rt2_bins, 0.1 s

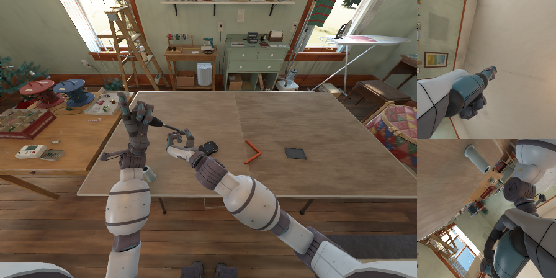R 581 127 1050, 98 13 14, -10 97 -22, 0, tips 25 50 133, 28 66 135, 9 55 83. L 494 185 1219, -29 -64 71, -91 -4 -41, 0, tips 87 -116 98, 32 -56 100, 7 -49 91. Base. Head 0 50. Camera 162 0 1490, 64 0 -77, 0 -100 0

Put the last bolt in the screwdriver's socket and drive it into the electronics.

0 128 129 128 128 128 128 255 128 128 128 128 128 128 128 128 127 128 128 128 128 128 128 255 128 128 128 128 128 128 128 128 128 128 128 128 128 128
